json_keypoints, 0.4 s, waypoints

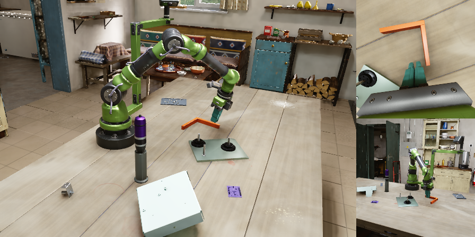R 344 287 823, -26 7 -96, 20 98 2, 6. Camera 668 -895 1361, -36 84 -41, 91 41 4
{"arm": {"points": [375.5, 278.2, 938.1, 341.7, 274.0, 822.3, 346.8, 299.7, 822.8]}}

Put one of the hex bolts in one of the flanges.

{"arm": {"points": [402.8, 178.3, 950.6, 398.6, 169.7, 830.6, 402.3, 189.6, 830.7]}}
